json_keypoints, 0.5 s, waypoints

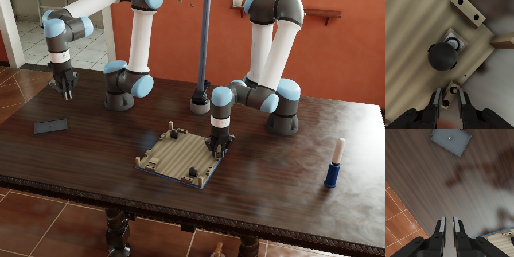R 465 -449 276, 0 0 -100, -87 50 0, 11. L 388 175 40, -1 0 -100, -49 87 0, 25. Camera 1724 401 1075, -80 -20 -56, -25 97 1
{"right": {"points": [464.6, -448.8, 396.3, 478.6, -456.8, 276.4, 451.5, -441.3, 276.3]}, "left": {"points": [388.5, 174.8, 159.8, 376.9, 194.3, 39.8, 398.9, 154.7, 39.8]}}

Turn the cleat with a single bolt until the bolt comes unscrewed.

{"right": {"points": [464.6, -448.7, 396.4, 478.6, -456.7, 276.4, 451.5, -441.1, 276.3]}, "left": {"points": [389.1, 177.7, 159.8, 376.1, 193.2, 39.8, 401.4, 162.9, 39.7]}}
